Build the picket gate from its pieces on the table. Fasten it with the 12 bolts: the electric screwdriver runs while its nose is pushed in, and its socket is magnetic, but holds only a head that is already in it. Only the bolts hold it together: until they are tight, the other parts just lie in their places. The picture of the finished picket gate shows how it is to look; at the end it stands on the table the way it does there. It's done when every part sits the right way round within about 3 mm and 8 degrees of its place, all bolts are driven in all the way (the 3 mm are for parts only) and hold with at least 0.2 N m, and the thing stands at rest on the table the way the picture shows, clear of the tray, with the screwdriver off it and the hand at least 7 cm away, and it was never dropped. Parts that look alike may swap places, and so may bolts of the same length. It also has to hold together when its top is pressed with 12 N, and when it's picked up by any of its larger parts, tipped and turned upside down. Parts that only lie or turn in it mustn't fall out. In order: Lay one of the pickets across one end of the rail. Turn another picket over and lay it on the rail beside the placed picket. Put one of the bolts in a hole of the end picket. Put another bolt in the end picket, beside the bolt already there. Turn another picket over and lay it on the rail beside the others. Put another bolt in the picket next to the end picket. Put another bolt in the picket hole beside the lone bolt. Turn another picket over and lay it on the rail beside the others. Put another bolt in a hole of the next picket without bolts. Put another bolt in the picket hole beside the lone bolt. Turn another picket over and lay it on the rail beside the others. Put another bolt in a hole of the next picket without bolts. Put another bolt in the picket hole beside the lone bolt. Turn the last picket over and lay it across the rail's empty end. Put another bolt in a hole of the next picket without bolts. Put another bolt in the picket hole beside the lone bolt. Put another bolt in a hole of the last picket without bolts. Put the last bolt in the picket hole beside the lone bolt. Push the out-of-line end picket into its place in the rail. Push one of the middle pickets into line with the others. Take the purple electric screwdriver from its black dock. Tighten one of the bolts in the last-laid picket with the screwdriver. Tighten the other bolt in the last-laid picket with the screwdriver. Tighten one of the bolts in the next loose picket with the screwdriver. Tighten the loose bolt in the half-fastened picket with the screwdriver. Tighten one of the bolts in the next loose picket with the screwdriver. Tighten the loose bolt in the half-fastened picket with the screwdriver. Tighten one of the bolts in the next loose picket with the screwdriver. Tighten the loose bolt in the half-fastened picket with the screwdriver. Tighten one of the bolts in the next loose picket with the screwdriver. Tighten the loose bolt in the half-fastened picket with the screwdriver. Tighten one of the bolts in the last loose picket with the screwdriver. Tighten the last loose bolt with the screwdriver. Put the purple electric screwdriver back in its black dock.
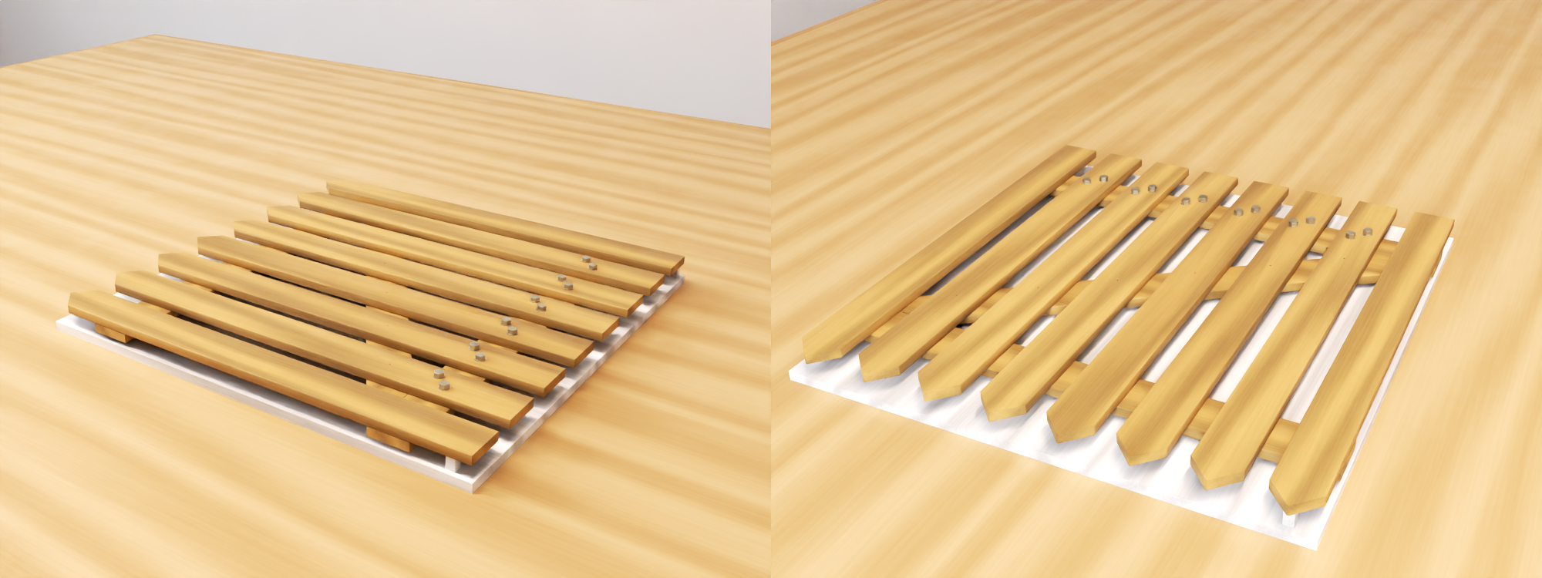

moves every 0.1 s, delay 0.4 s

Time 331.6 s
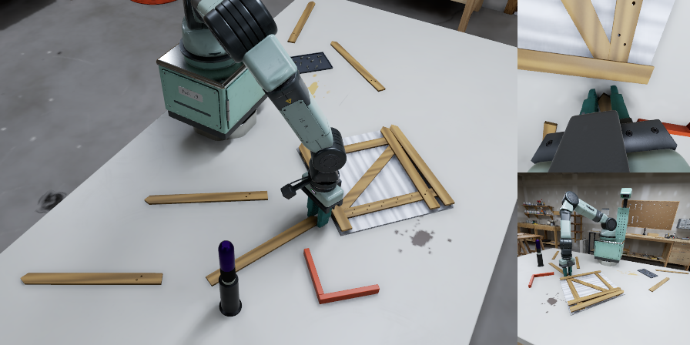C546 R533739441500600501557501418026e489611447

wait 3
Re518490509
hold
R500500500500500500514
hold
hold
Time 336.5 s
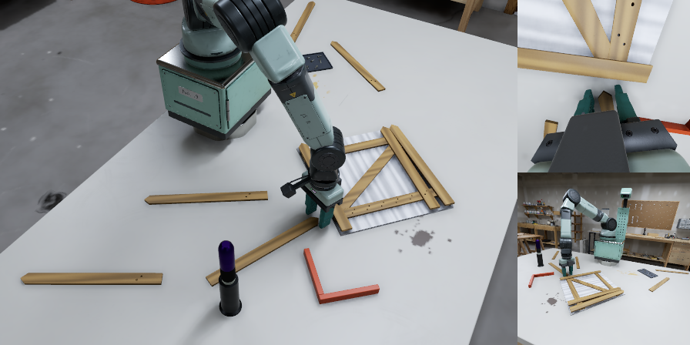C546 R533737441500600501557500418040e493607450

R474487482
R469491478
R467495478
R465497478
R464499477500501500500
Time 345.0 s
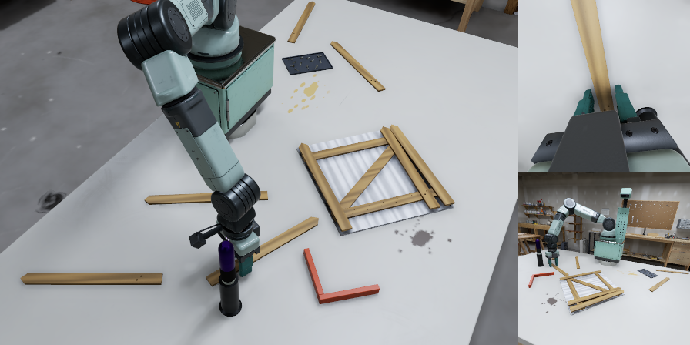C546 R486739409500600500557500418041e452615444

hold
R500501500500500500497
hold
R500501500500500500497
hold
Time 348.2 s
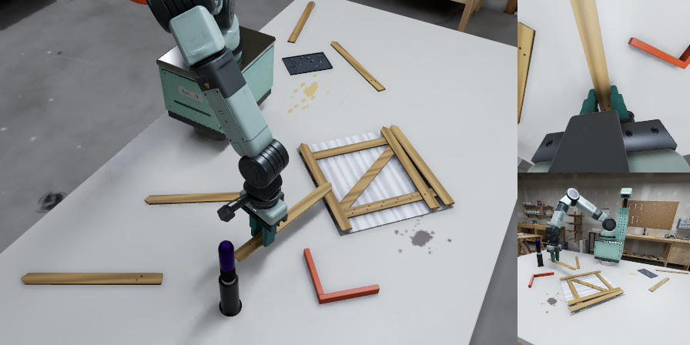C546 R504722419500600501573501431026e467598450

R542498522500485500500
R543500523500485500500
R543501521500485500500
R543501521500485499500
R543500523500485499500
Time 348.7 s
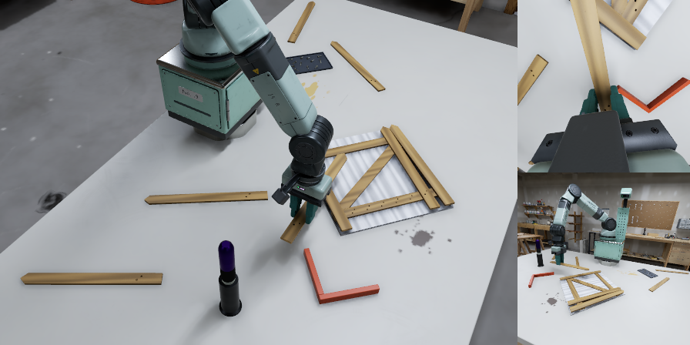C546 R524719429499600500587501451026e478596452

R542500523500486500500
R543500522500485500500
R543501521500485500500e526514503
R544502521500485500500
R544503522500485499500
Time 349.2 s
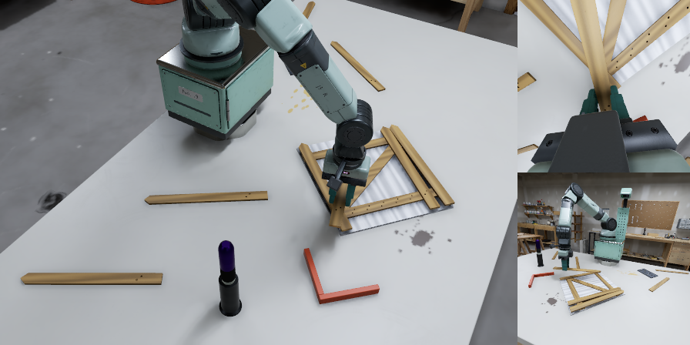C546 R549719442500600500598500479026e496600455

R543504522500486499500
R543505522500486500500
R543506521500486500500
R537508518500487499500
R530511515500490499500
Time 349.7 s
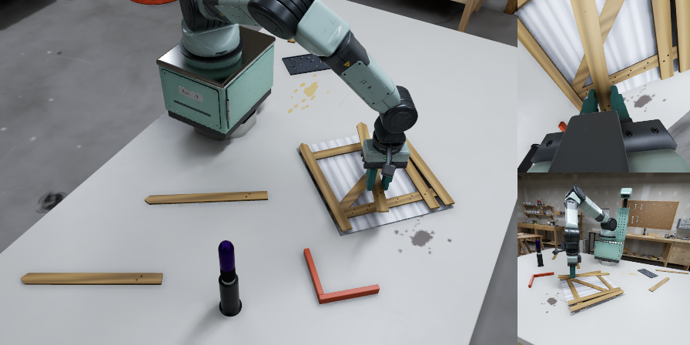C546 R569720453500600500600500504026e508606457

R519513510499494499500
R510515506499496500500
R504513502500498500500
R501510501
R500505500
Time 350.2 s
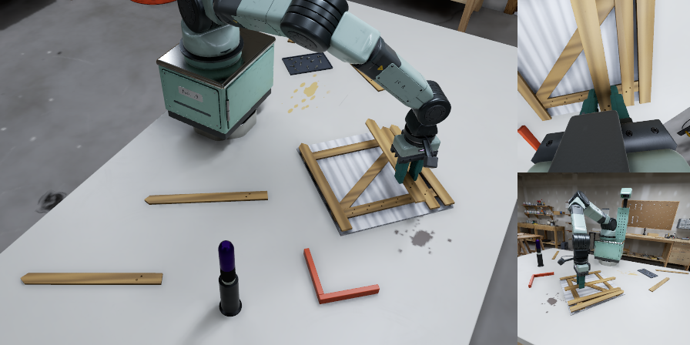C546 R589726463500600499596500527026e524618463

hold
hold
hold
hold
hold
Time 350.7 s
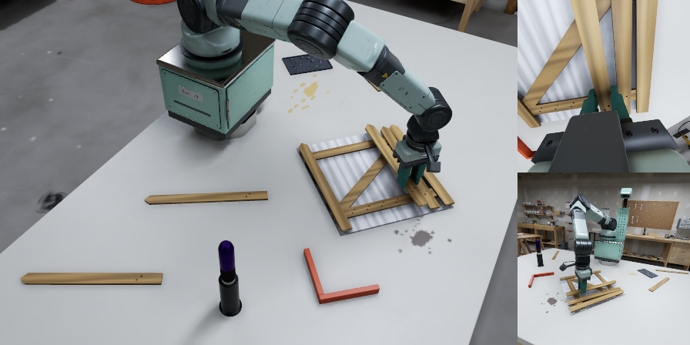C546 R590730463500600499596500528026e526621463

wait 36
R500501500
R500503499
R500506499
R500509500
R500511500
R500508500
R500505500
hold
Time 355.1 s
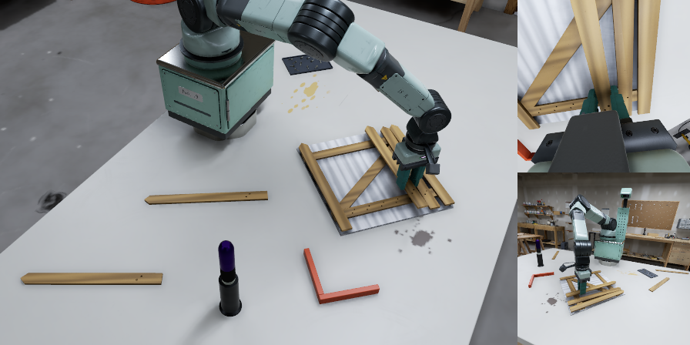C546 R590732463500600499596500528026e526622463

R500501500
hold
hold
hold
hold
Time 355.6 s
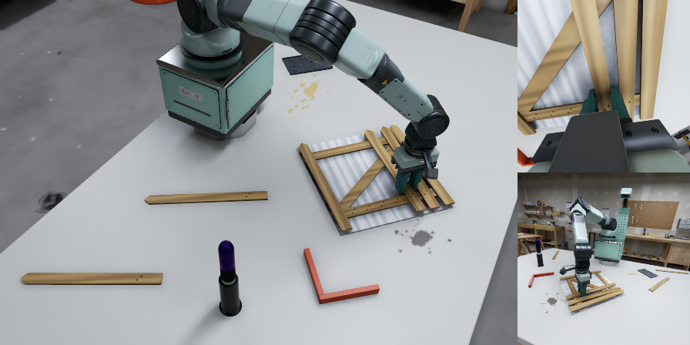C546 R590735463500600499596500528026e527624463

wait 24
R500501500
hold
R500502500
hold
R500501500
R500501500
hold
hold
hold
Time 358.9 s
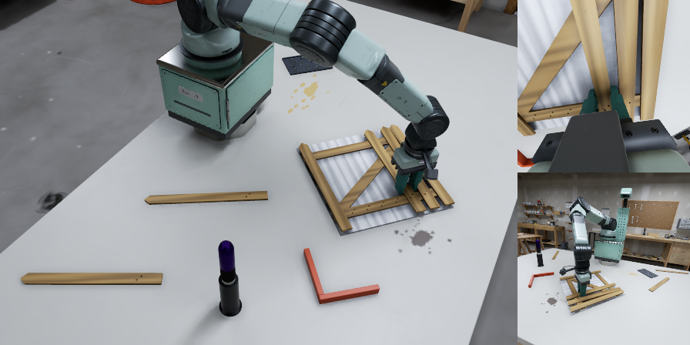C546 R590735463500600500596500528026e527625463

hold
hold
Re504496505
R500502500500500500504
hold
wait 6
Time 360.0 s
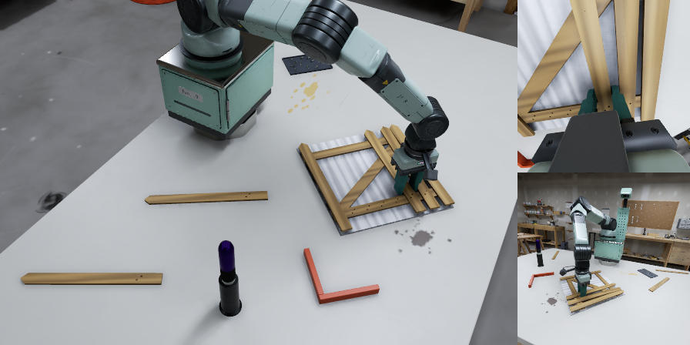C546 R590736463500600500596500528030e529624464

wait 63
R500498500
R499496500
R499492500
R500488500
R501485503
R502484508500500500497
R505486518
R509489530
R512492540500500500497
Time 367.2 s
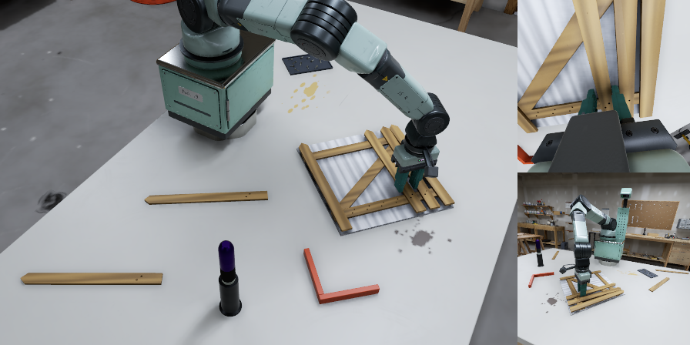C546 R590732463500600499596500528030e527620464

R513494547
R511495550500500500497
R507496552
R504497550500501500497e514494522
R503498550
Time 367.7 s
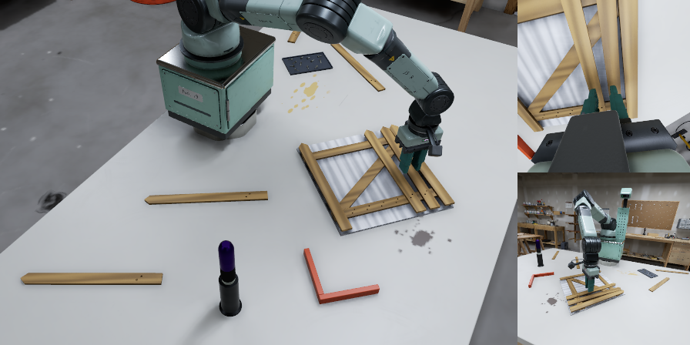C546 R594726475500600499596500528024e531615470

R502498551500500500497
R500499552
R497500551501500500497
R496500553
R494500555
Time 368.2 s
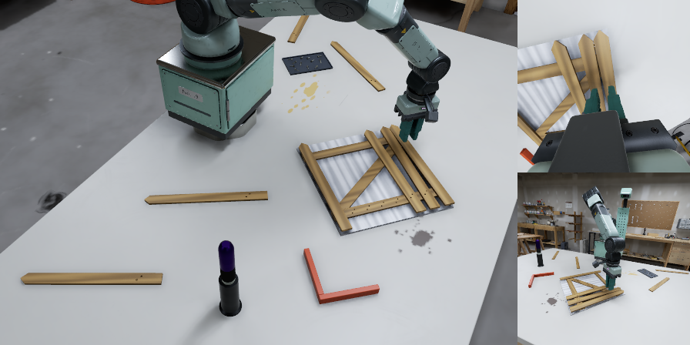C546 R597724502500600499596500527018e539611483

R492501553
R489500552
R487499551
R484498550500500500503
R481497549
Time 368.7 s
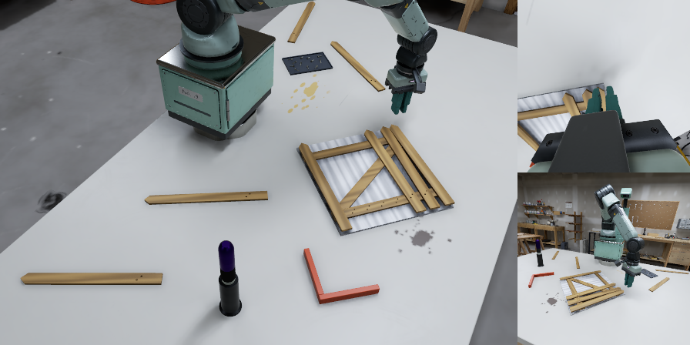C546 R595724532500600500596500528012e547608502

R479497546e502494529
R478497546500501500497
R476497544
R473496545
R470498543
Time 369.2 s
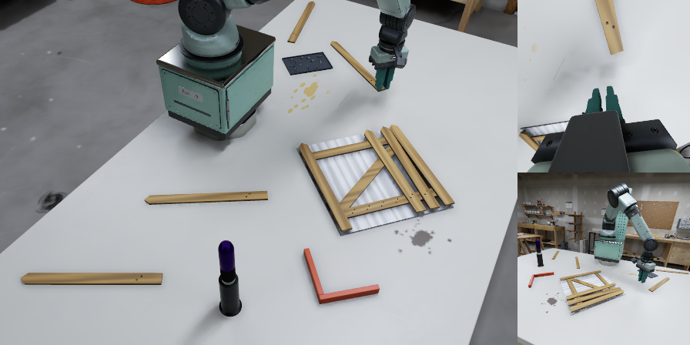C546 R587723559500600500596500527015e550604520

R469498543
R467498542
R466498539
R463498537501500500503
R462497534
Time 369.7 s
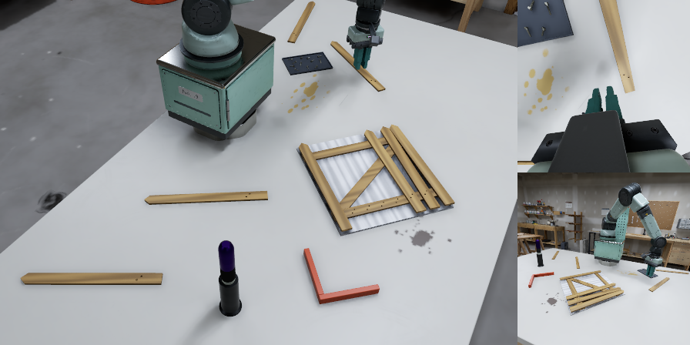C546 R573722582500600500596500526012e548600538

R460498532500500500497e488495529
R459499530
R464500526
R469500522
R478501515
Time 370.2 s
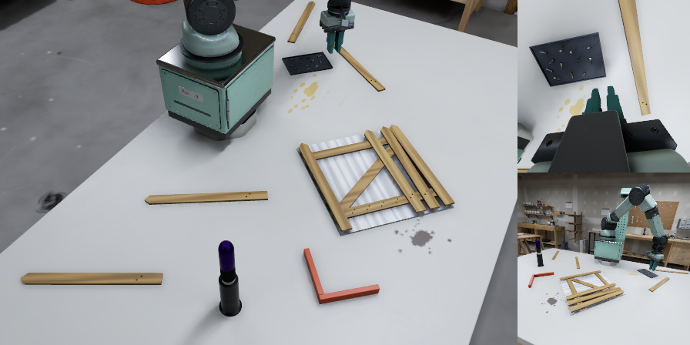C546 R553721602501600500596499526015e542597555

R487502508
R494502503
R497501501500500501503
hold
hold
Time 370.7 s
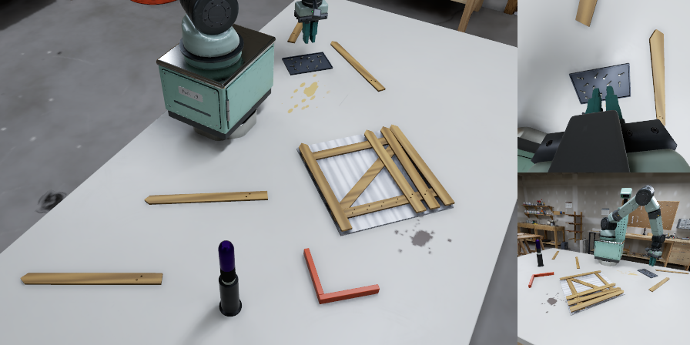C546 R538721613501600500596499526012e537596566

R500500500500500500497
hold
hold
hold
hold
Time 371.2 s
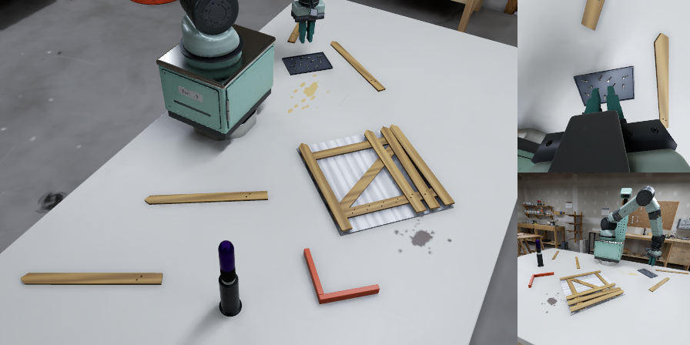C546 R536721614500600500596500526015e537596567

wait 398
R501500500500501500500
R501500500500503500500
R501501500500505500500
R503503499500511500500
R506505499500517500500
R508505499500523500500
R510505499500528500503
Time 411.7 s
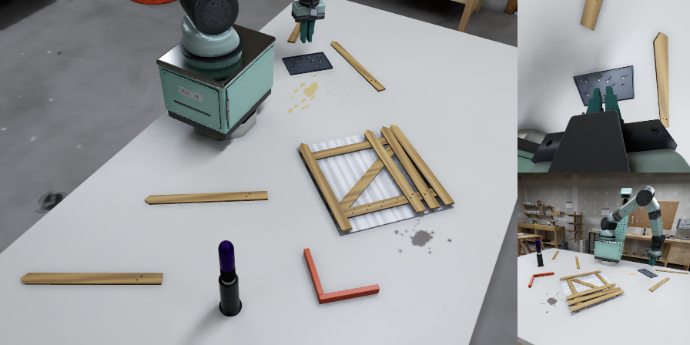C546 R537721614500600500597500523010e537596567

R510505500500530499500
R510506500500529499497
R510508499500527500497
R509511499501524500500
R506514500500517500500
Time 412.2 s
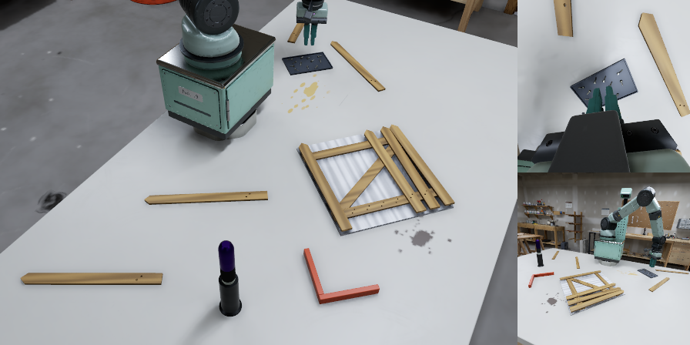C546 R541724613500600500599500485013e536597570

R504515500500511500500
R502512500500505500500
R501507500
R501504500
R500501500500500500503
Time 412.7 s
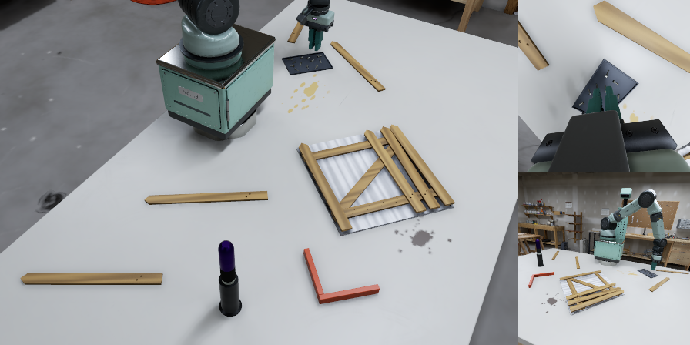C546 R545729613500600500584500446010e536601574

R500500500
hold
R500500500500500500497
hold
hold
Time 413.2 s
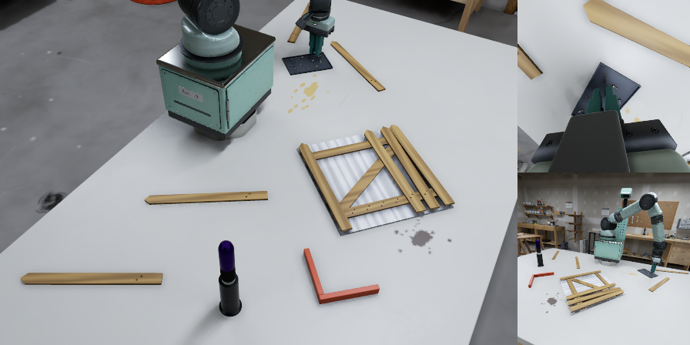C546 R545732613500600500583500444010e536602575

hold
hold
hold
hold
hold
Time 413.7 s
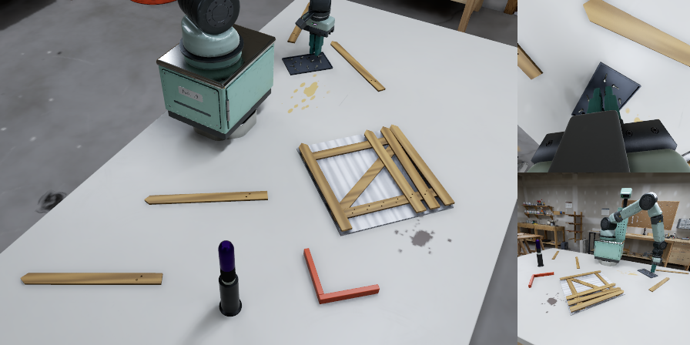C546 R545732613500600500583500444009e536602575

R500500500500500500503
R500500500500500500503
R500500500500500500503
R500500500500500500497
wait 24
R500502500
R499505499
R499508498
R499511498
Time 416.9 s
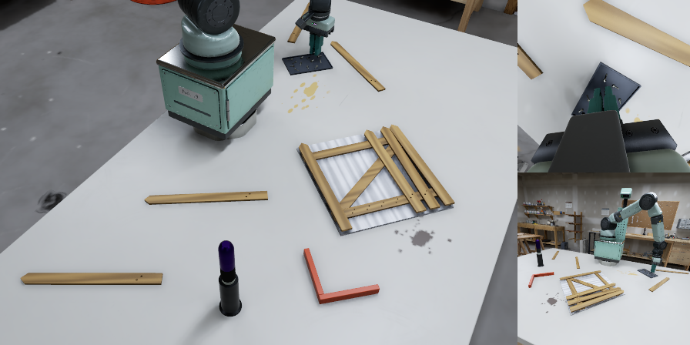C546 R545732613500600500583500444008e536602575

R499511498
R499509499
R500504500
hold
hold
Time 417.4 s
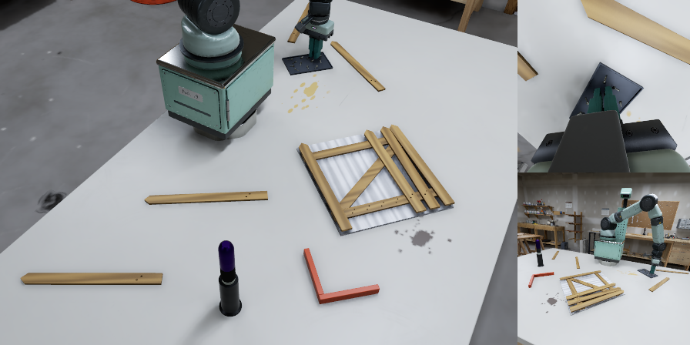C546 R545737612500600500583500444008e537605577

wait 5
R500501500
R500502500
R500502500
R500502500
hold
R500502500
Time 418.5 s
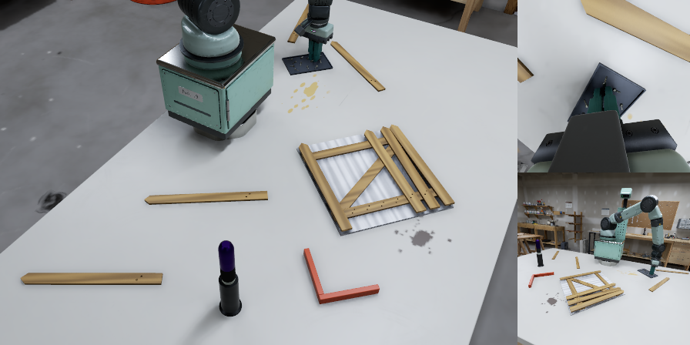C546 R545738612500600500583500444008e537606577

R500502500500500500492
hold
R500501500
hold
hold
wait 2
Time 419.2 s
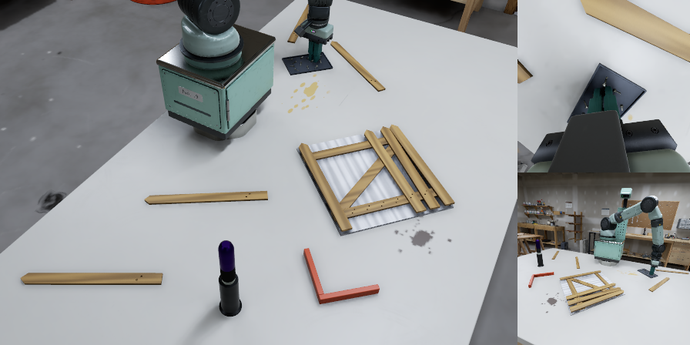C546 R545738612500600500583500444002e537606578

hold
hold
hold
Re494498507
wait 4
R500499500
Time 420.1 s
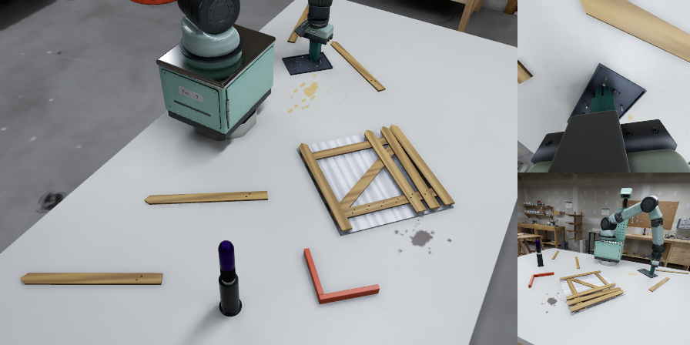C546 R545738612500600500583500444002e535606579

R500496500
R500492500
R501488498500501500500
R503485494500503500500
R505484487500507500500
R509484478500513500500
R514486469500518500500
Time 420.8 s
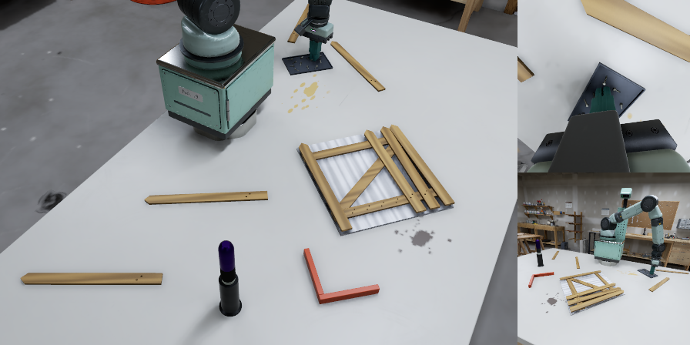C546 R545736612500600500582500443002e535603578

R518487460501522500500
R520488455501525500500
R520490454500526501500
R520492454499527501500
R521494453500528500500
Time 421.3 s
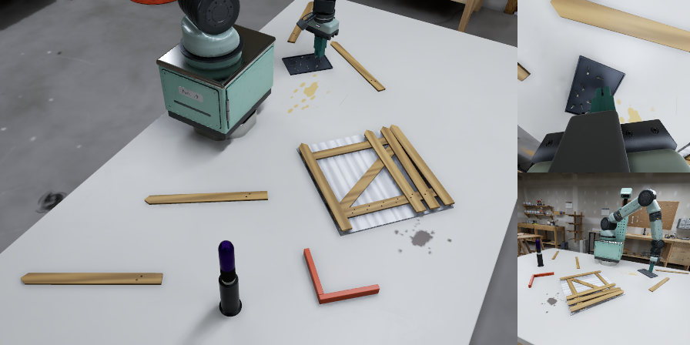C546 R549729603500600500571500430002e535596571

R523497452500528500500
R523499451500528500500
R523500451500528500500
R522500451500528500500
R523500449500529501500
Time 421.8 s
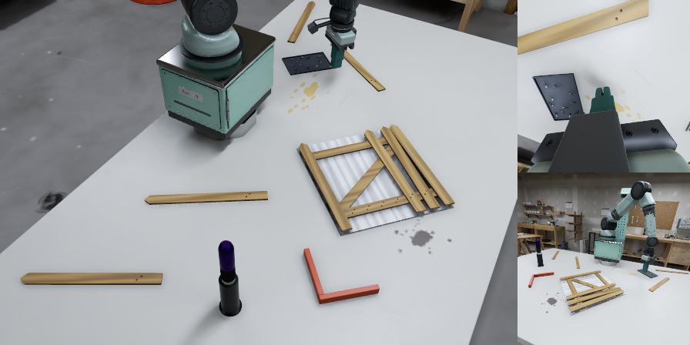C546 R559724580500600501531501405002e538590555

R522500450500528500500
R522501449499529500500
R522501450499529500500
R522501451500528500500
R522502449500528500500
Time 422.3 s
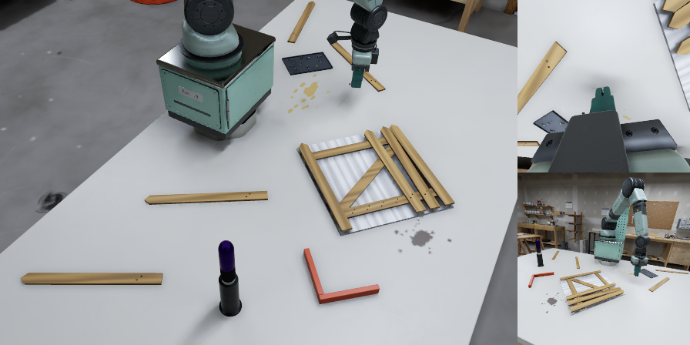C546 R572724553500600501479501402002e542590538

R523503448500528500500
R522503450500528500500e504513472
R521504452499528500500
R520506456499526500500
R518508463500522500500
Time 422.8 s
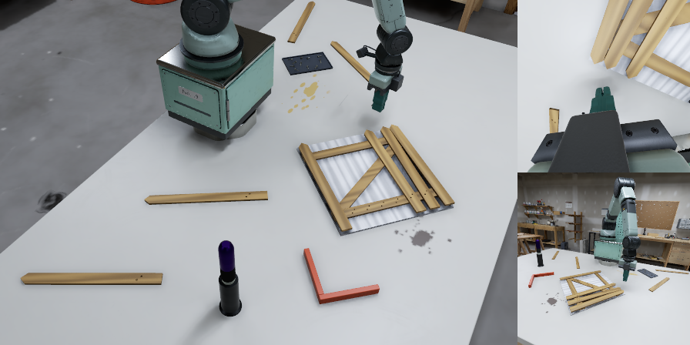C546 R583724526500600501433501426002e544594522

R513510472500516500500
R508510484500509500500
R504510491499505499500
R501507497
R500504500
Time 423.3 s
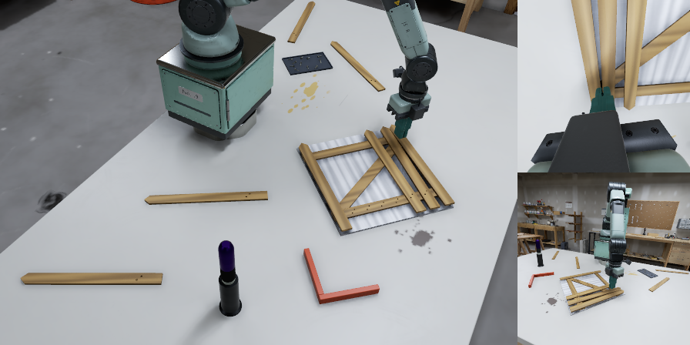C546 R595727501500600501405500468002e548604509

R500501500
hold
hold
hold
hold
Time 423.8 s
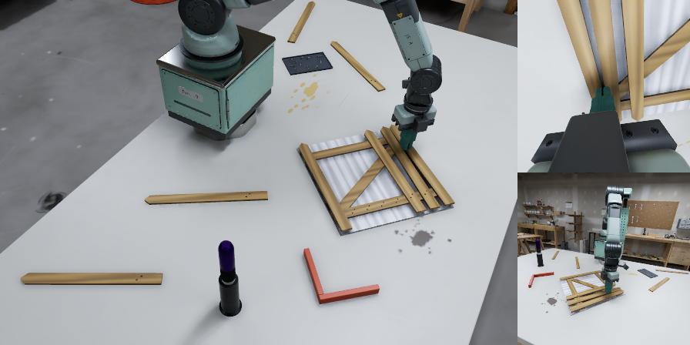C546 R596731498501600500403501474002e549607509

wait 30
R500501500500500501500
R500503500
R500505500
R500505499
R500504499501500500500
R500503500
hold
R500500500
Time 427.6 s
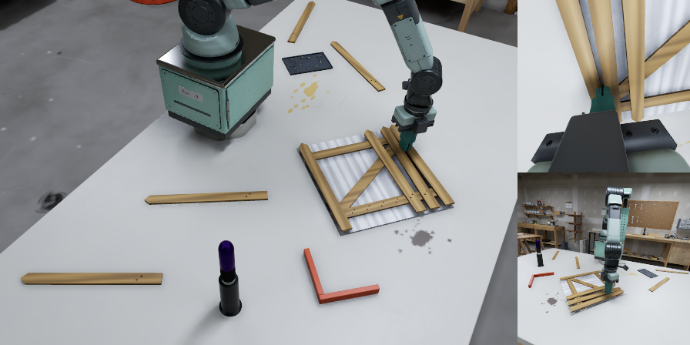C546 R596732498500600500403500474002e550608509

hold
hold
hold
hold
hold
R500500500500500500515
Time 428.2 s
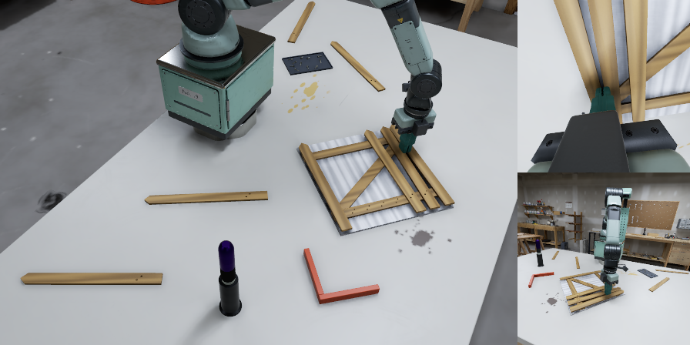C546 R596733497500600501403500474002e550609508

R500500500500500500511
hold
hold
hold
hold
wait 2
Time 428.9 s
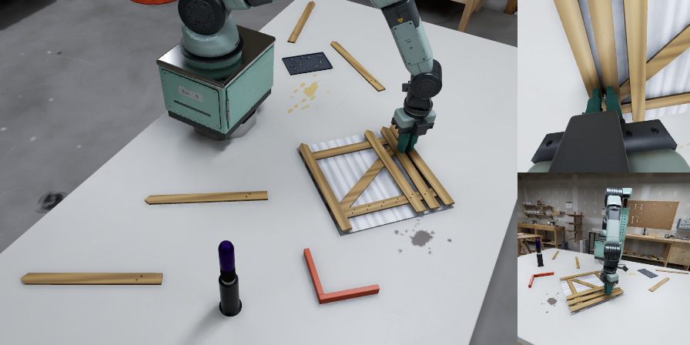C546 R596733497500600501403500474013e550609508

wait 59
R500501500
hold
R500502500
hold
R500502500
hold
hold
hold
hold
hold
hold
hold
hold
R500500500
hold
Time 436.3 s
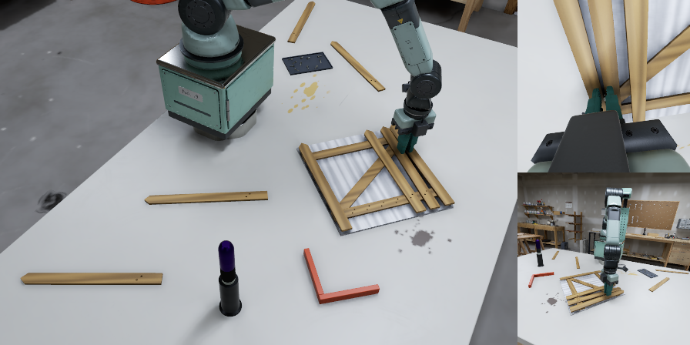C546 R597734497500600501403500474013e550609508

R500499501
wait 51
R500500500500500500497
R500500500500500500508
hold
R500500500500500500497
R500500499500500500497
hold
R500500500
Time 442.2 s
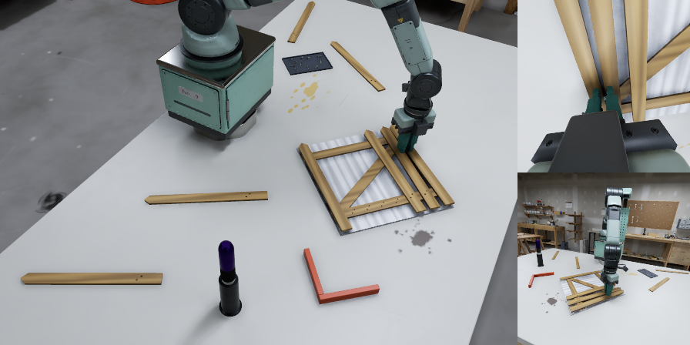C546 R596734498500600501403500474009e550609508

R500500501500500500497
hold
hold
R500500500500500500508
hold
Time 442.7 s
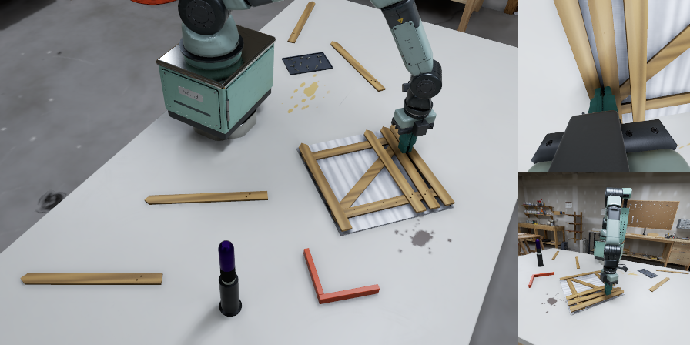C546 R596734497500600501403500474005e550609508

hold
hold
hold
hold
hold
